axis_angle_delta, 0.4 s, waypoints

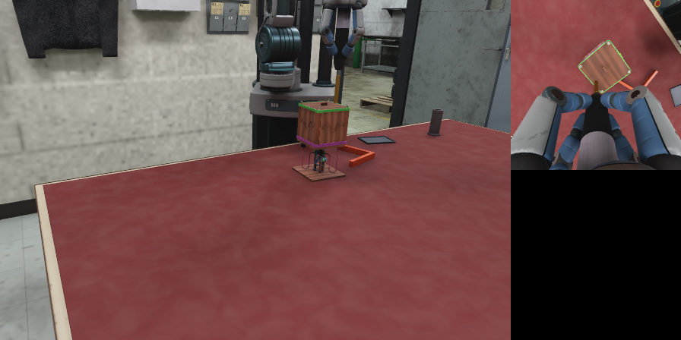R 469 158 1109, -1 0 -100, -59 81 1, 25, tips 0 -21 157, 22 0 157, 0 24 157, -22 0 157. Base. Camera 1516 47 1169, -93 -9 -36, -10 99 2

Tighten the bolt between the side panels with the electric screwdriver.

position: 3.4 -2.9 0.3; rotation: 0.14 -0.91 -0.38 0.2; gripper: 1.1; thumb: 0.0 2.5 -1.5; index: -3.8 0.0 -2.6; middle: 0.0 -4.0 -2.7; ring: 3.7 0.0 -2.5
base: 0.0 0.0 0.0
